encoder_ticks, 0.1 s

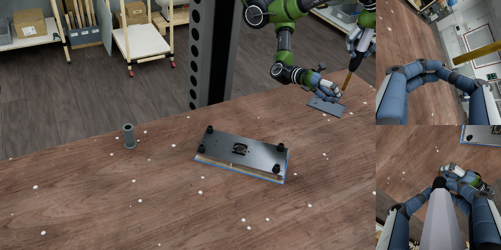R joints -15 32 97 16 -93 155, 642 -52 1145, 2 -5 -100, -72 -70 2, 19, tips 0 -17 145, 12 21 146, -12 18 146. L joints -44 21 42 -137 -62 -75, 645 -67 974, 93 30 -20, 33 -45 83, 0, tips 0 4 129, 12 -3 131, -12 -4 131. Torso joints 743. Base. Camera 1071 -1044 1683, -59 44 -68, 59 81 2
1883,2410,3153,2233,992,3817,19,0,-17,145,12,21,146,-12,18,146,1547,2292,2524,485,1337,1197,0,0,4,129,12,-3,131,-12,-4,131,743,0,0,2048

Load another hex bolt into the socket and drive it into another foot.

1881,2423,3157,2232,976,3823,4,0,11,130,12,-5,135,-12,-5,136,1547,2292,2524,485,1337,1197,0,0,3,128,12,-2,130,-12,-2,130,743,0,0,2048
